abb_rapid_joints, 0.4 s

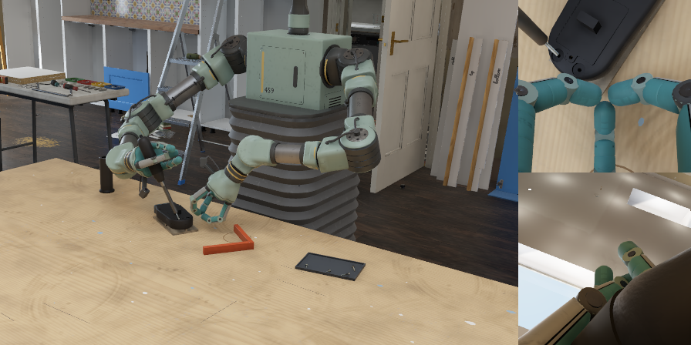R joints 51 32 -69 75 -11 54 -30, 574 -10 224, 19 94 28, -96 12 27, 28, tips 0 27 135, 15 14 156, -16 8 156. L joints 63 34 -89 111 -141 57 -76, 472 5 42, 25 -54 -80, -81 -57 13, 7, tips 0 12 133, 10 -6 133, -10 -6 133. Torso joints 355. Base. Camera 1760 1157 689, -77 -57 -29, -60 80 3
T_ROB_R: MoveAbsJ [50.9,31.8,-69.0,75.1,-11.1,54.0,-29.9], vmax, fine, tool0;
T_ROB_R: g_MoveTo 28.1;
T_ROB_R: Set_thumb [0.0,27.3,134.6];
T_ROB_R: Set_index [15.4,13.8,156.2];
T_ROB_R: Set_middle [-16.1,8.4,155.7];
T_ROB_L: MoveAbsJ [62.7,34.1,-89.2,110.8,-141.2,57.2,-76.4], vmax, fine, tool0;
T_ROB_L: g_MoveTo 7.2;
T_ROB_L: Set_thumb [0.0,12.0,132.6];
T_ROB_L: Set_index [9.9,-6.0,132.6];
T_ROB_L: Set_middle [-9.8,-5.6,132.6];
Set_torso [354.9];
Set_base [0.0,0.0,0.0];

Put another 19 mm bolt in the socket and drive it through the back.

T_ROB_R: MoveAbsJ [51.1,32.0,-69.2,75.3,-11.1,53.5,-29.5], vmax, fine, tool0;
T_ROB_R: g_MoveTo 27.7;
T_ROB_R: Set_thumb [2.0,35.9,126.9];
T_ROB_R: Set_index [10.8,8.4,154.6];
T_ROB_R: Set_middle [-15.7,4.2,155.5];
T_ROB_L: Set_thumb [0.0,12.2,132.5];
T_ROB_L: Set_index [10.0,-6.1,132.6];
T_ROB_L: Set_middle [-9.9,-5.8,132.7];
Set_base [0.0,0.1,0.0];
